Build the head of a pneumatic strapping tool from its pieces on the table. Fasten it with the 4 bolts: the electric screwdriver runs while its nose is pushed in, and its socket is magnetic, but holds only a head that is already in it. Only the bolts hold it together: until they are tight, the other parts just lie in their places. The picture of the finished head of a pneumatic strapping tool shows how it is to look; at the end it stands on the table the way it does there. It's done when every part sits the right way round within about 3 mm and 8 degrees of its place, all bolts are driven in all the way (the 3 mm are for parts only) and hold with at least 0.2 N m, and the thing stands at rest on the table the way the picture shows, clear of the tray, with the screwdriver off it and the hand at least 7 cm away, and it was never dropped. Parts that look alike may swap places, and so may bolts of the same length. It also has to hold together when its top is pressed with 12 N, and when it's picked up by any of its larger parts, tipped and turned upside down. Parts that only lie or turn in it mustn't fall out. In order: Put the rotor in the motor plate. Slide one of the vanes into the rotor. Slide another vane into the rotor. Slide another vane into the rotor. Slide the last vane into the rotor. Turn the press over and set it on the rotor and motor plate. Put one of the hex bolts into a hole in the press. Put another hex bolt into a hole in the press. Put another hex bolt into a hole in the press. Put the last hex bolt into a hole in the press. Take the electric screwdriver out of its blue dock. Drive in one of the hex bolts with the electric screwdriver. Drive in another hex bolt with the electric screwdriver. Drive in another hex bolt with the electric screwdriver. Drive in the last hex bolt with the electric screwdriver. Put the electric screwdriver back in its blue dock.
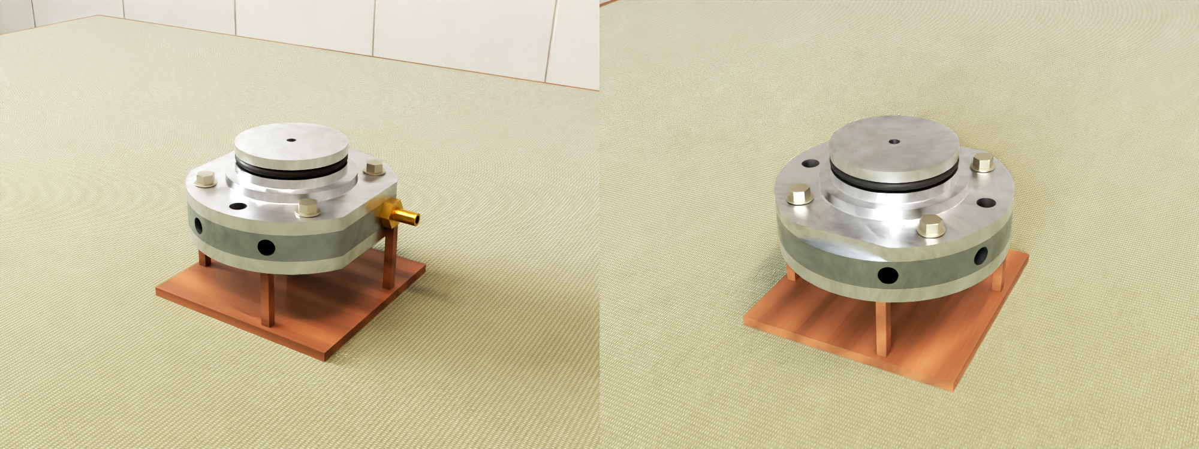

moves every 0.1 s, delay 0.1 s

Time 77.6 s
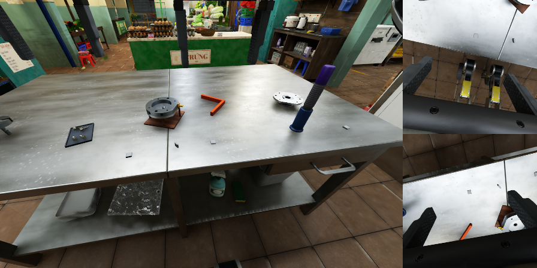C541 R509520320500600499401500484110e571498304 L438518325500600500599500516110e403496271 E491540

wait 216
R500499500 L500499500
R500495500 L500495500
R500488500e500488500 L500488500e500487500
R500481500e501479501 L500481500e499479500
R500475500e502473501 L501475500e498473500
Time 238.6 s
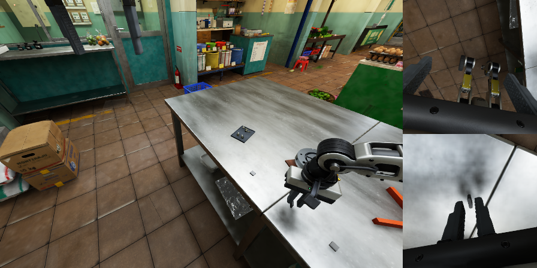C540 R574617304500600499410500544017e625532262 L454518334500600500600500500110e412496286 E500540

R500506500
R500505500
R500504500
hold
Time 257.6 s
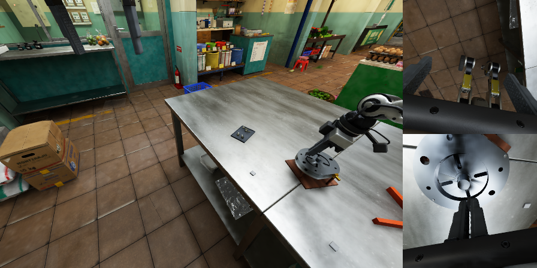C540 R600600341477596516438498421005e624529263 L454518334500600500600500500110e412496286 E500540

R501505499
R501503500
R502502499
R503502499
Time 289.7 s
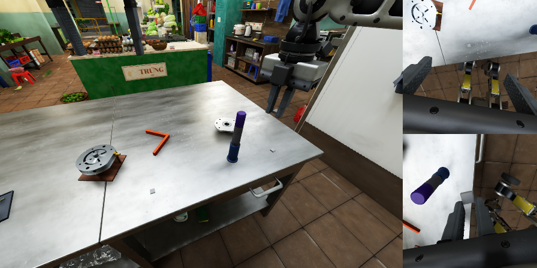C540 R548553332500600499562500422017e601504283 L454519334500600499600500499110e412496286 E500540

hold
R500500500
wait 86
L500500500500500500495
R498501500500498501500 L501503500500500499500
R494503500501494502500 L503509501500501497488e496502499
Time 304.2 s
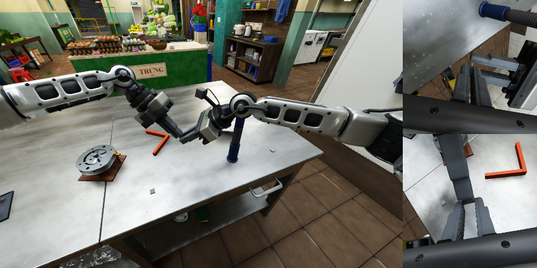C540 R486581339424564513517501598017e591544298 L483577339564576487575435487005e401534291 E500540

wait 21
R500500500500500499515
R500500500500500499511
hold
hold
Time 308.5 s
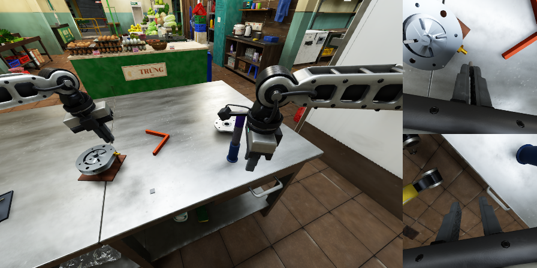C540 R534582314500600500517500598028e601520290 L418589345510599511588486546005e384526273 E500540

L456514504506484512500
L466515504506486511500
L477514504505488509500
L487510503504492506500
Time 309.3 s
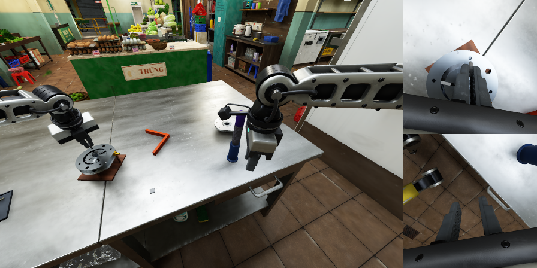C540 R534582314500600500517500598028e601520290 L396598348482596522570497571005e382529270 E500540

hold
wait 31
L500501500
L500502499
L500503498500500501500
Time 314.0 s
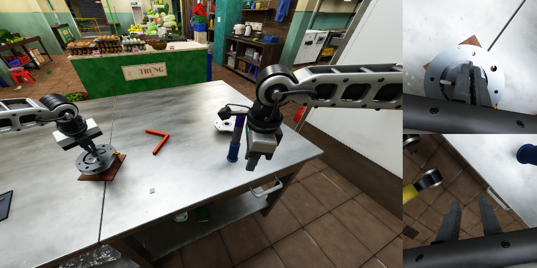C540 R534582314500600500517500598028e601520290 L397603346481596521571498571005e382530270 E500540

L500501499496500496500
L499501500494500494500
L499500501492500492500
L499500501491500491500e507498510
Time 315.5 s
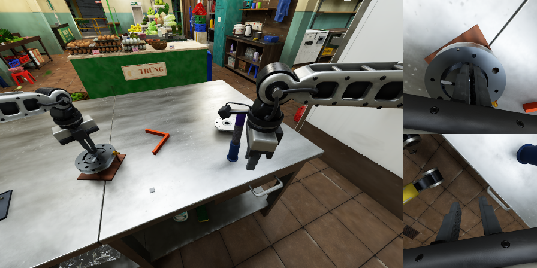C540 R534581314500600500517500598028e601520290 L397604347502600501572498570005e386531276 E500540

hold
hold
L500500500500500500515
L500500500500500500508
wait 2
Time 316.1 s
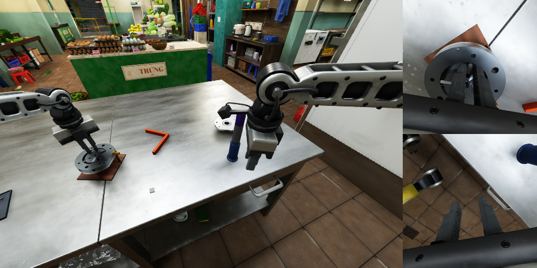C540 R534581314500600500517500598028e601520290 L397604347502600501572498570013e386531276 E500540

L500499500
L500495500
L500490500
L500487500
L500488501
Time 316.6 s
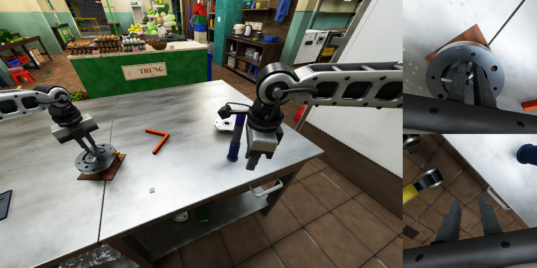C540 R534581314500600500517500598028e601520290 L397602347502600501572498570013e386530276 E500540

L500490500
L500493500
hold
hold
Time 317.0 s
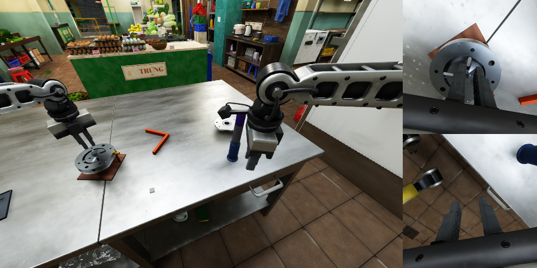C540 R534581314500600500517500598028e601520290 L397597347502600501572498570013e386528276 E500540

hold
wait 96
L500498500
L500493500
L499487500500500501500
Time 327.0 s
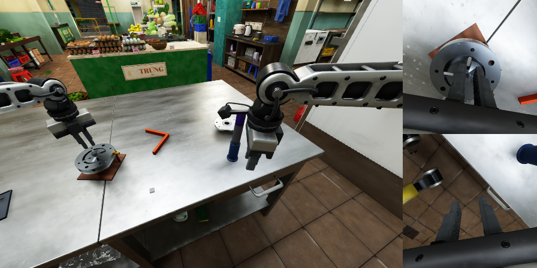C540 R534581314500600500517500598028e601520290 L397597347502600501572498570013e386528276 E500540

L499482501499500502500
L500480500
L500484500
L499490499500500501500
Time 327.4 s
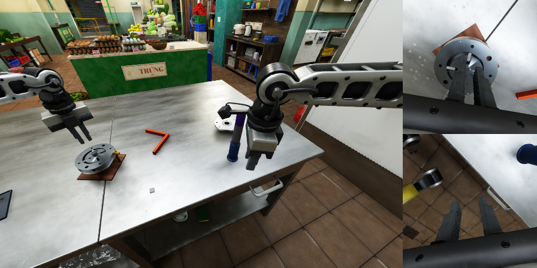C540 R534581314500600500517500598028e601520290 L397590347500600500572499570013e386526275 E500540

hold
L500499500
hold
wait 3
R499500501 L498500498 B500500508
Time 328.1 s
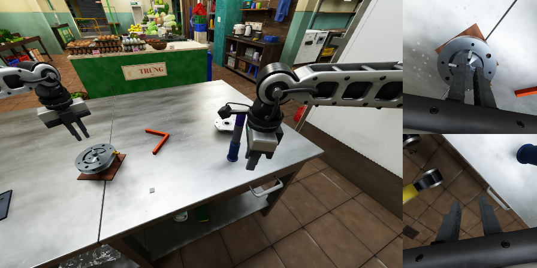C540 R534581314500600500517500598028e601520290 L396587347500600500572500570013e386525275 E500540

R493500503500498500500 L490500492500498500500 B500500524
R483500505500495500500 L479500482500495500500 B500500542
R477500506500493500500 L472501476500494499500 B500500553
R481500505500494500500 L476501478500495499500 B500500555
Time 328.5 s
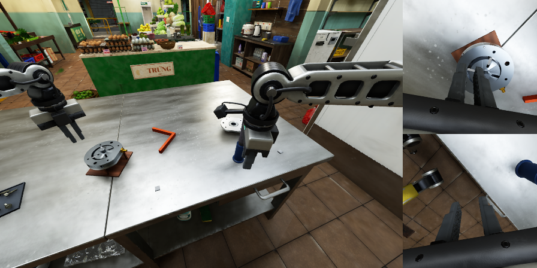C540 R531581315500600499514500599028e598520292 L392587343499600500569500572013e383525271 E500540

R490500502 L488500488500497500500 B500500547
R503500499500501500500 L503499502500500501500 B500500532
R515500497500504500500 L518499516499504500500
R521500495500506500500 L527499524499506500500
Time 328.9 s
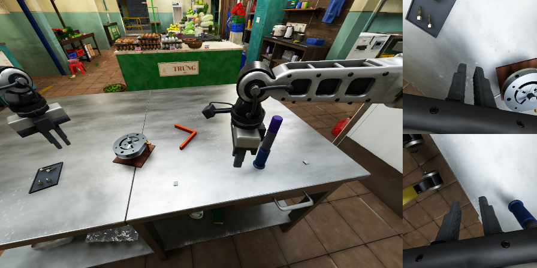C540 R526581316501600499510501600028e595520295 L387588338500600501566500575013e380526266 E500540

R520500495500506500500 L526500522500506501500
R512500496 L516500513500504500500
R504500498500501500500 L506500506e505496506
R501500499
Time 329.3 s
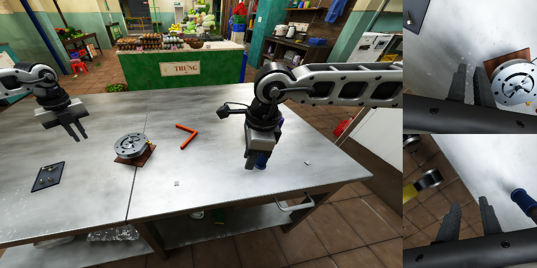C540 R534581314501600499517501599028e601520291 L396587346500600500572500570013e385526275 E500540

hold
hold
L500500500
hold
R500500500 L500500500
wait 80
R498501500
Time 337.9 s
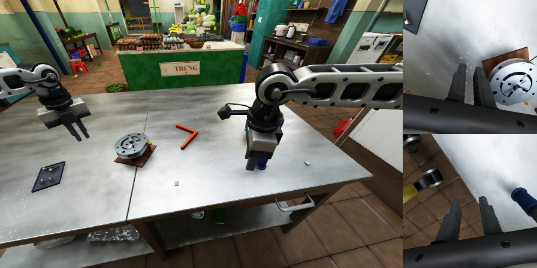C540 R534582314501600499517501599028e601521290 L396588346500600500572500570013e386525275 E500540

R493504501500499500500
R484509503500497500505
R473515505500496500500
R465520507500495500500
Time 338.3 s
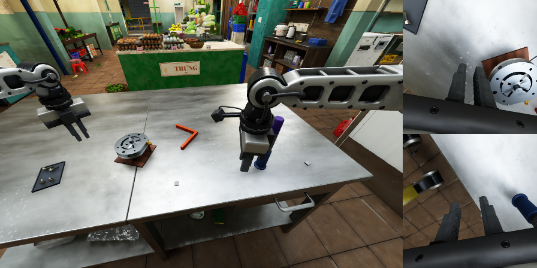C540 R529584315501600499514501599033e598521293 L396588346500600500572500570013e386525275 E500540

R459524507500494500500
R456526507500493500500
R455527508500493501500
R455527509501493501504
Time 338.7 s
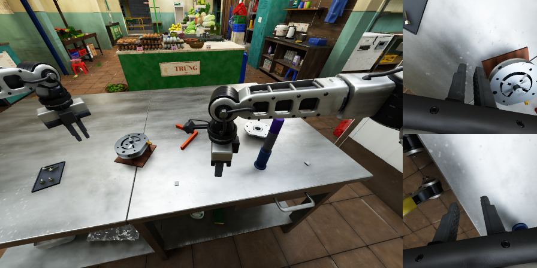C540 R511595318501600499505501600033e582527302 L396588346500600500572500570013e386525275 E500540

R455526508501493501500
R456526508501493500500
R458526508500493500500
R465525506500493501503
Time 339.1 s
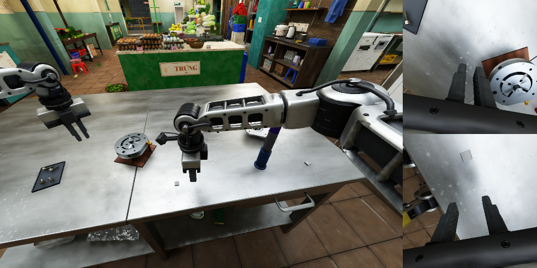C540 R492606321501600499494501600037e563534306 L396588346500600500572500570013e386525275 E500540

R475522504501494501500
R485518503501496501500
R493512501501497501500
R498506501
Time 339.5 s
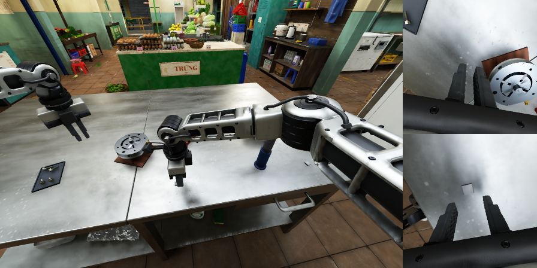C540 R482615323500600499487501599040e550541306 L396588346500600500572500570013e386525275 E500540

R500502500500499500500
hold
hold
R500500500
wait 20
R500500500500500500503
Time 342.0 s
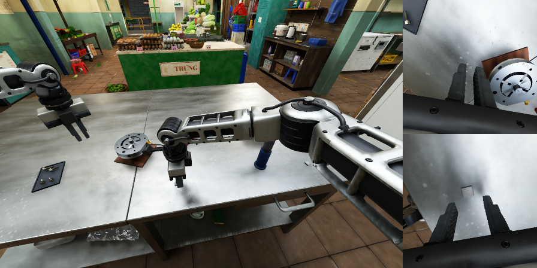C540 R482616323500600499485501599040e549542306 L396588346500600500572500570013e386525275 E500540

R500501500
R499502500500500500495
R499504500
R500505499
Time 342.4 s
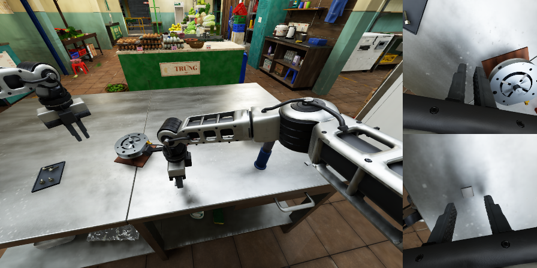C540 R482617323500600499486501599038e549542306 L396588346500600500572500570013e386525275 E500540

R500505499500500500495
R499505499
R499505500501499500495
R500505500
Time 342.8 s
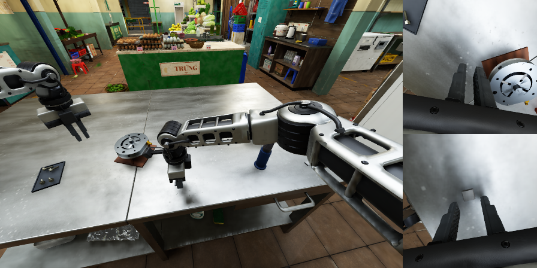C540 R482619323500600499485501599028e549543305 L396588346500600500572500570013e386525275 E500540

R501505500500500500500
R500505500
R500504500
R500503500
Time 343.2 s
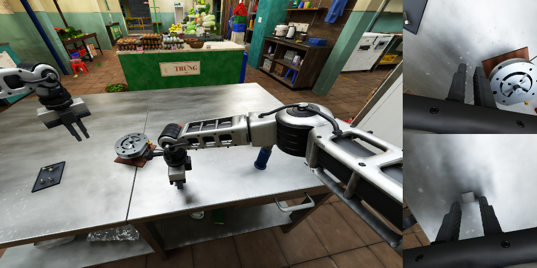C540 R482621323500600500485500599028e548545305 L396588346500600500572500570013e386525275 E500540

hold
hold
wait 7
R500500500500500500495
hold
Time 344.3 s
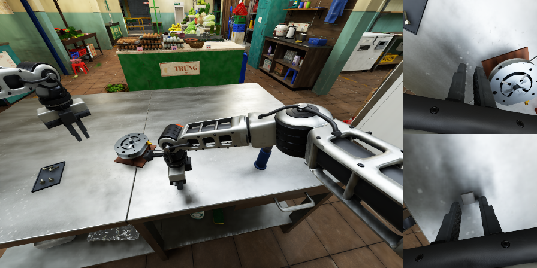C540 R482622323500600500485500599027e548545305 L396588346500600500572500570013e386525275 E500540

R500501500500500500495
hold
R500500500500500500495
hold
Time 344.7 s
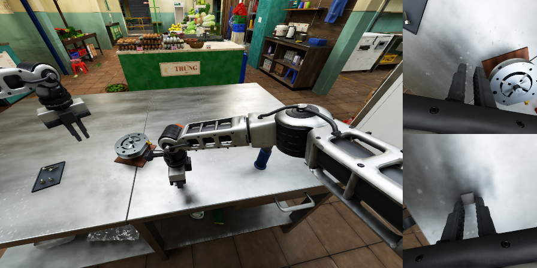C540 R482622323500600500485500599018e548545305 L396588346500600500572500570013e386525275 E500540

R500500500500500500495
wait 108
R500499500 L501500500500499500500
R500496500 L506500499499495498500
R500490501500501502500 L513499499499489497505
R498482504501502506500 L522498498498481494500
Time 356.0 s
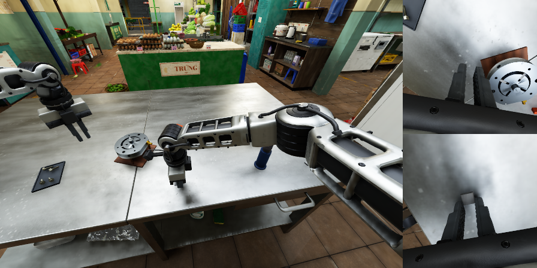C540 R482621323500600500485500599017e548545305 L398588346502600499568499573013e386525275 E500540

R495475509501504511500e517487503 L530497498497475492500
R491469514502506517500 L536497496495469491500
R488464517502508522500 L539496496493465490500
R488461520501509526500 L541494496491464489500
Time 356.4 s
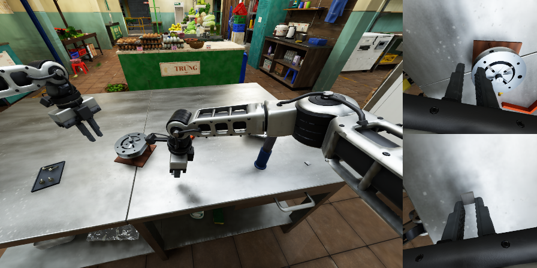C540 R479609327480598503493495600017e556540306 L411586345514599496533499594018e387525277 E500540

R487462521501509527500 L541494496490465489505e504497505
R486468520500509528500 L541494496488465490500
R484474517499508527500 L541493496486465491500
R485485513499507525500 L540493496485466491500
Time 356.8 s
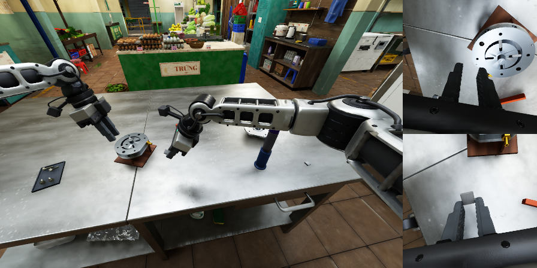C540 R473594336444582509509496600018e569542305 L429584343532594493482513597023e389524279 E500540

R487493508499506520500 L540494496484466491500
R491499503499504514500 L541495496482467491500
R494501501500502508500 L541496496481468491504e506498507
L538497496479469491500
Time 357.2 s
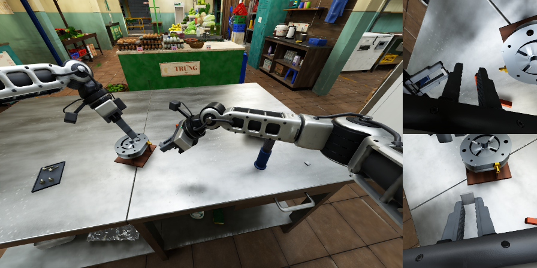C540 R468591339425565512517501599017e575550303 L447581342548587490442541571024e391525281 E500540

L533498497479470492497
L525502497480474493500
L518504498483479494500
L510504499488486496500
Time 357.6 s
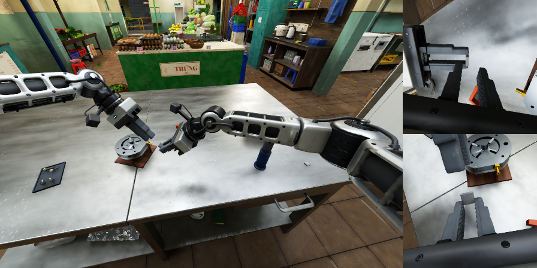C540 R468592339425564513517500599017e575552302 L460582340562577487427563527024e393526284 E500540

L504504499493492498500
L501502500
hold
hold
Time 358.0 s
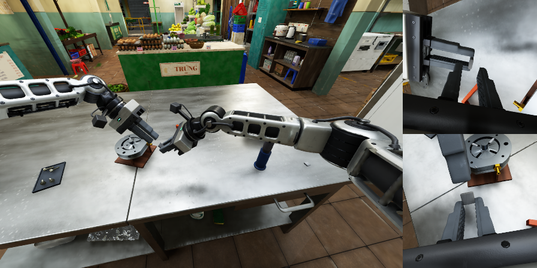C540 R468592339425564513517500599017e575552302 L462583340566574488427567513024e393528284 E500540

L500500500
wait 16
L500500500500500500503
L501502500
L503505499500500501493
L506507499
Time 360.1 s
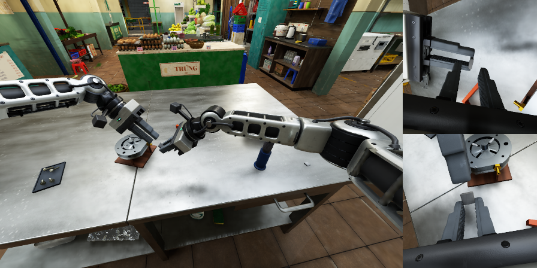C540 R468592339425564513517500599017e575552302 L462584340566574488427567514027e393528284 E500540

L507508498500499501491
L506509498
L505508498500500501500
L504505499
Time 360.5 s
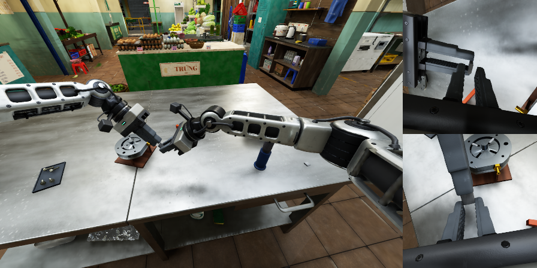C540 R468592339425564513517500599017e575552302 L464587339565575488426566513016e394529285 E500540

L503502500
L501501500
hold
L500500500500500500484
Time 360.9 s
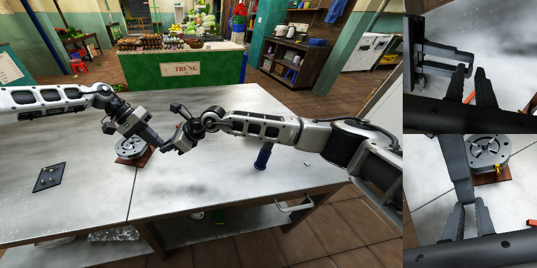C540 R468592339425564513517500599017e575552302 L466588339564576488426565513016e395529286 E500540

hold
hold
hold
hold
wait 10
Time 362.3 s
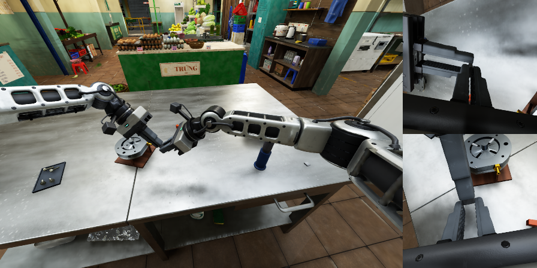C540 R468592339425564513517500599017e575552302 L466589339564576488425565513005e395529286 E500540

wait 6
R500500500500500500515
R500500500500500500511
hold
hold
